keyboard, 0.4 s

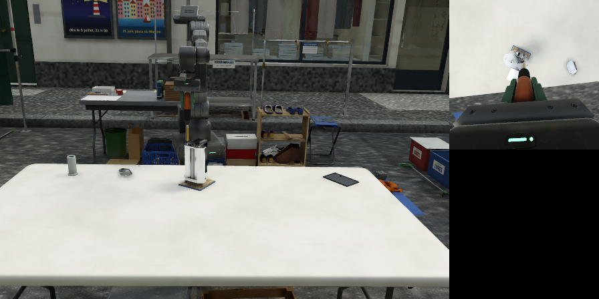R -157 382 1783, 0 100 0, -100 0 2, 30. Base. Camera 1518, 1 31 95, 100 -2 0

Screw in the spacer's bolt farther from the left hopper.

> d2 f2 s2 i1 x29
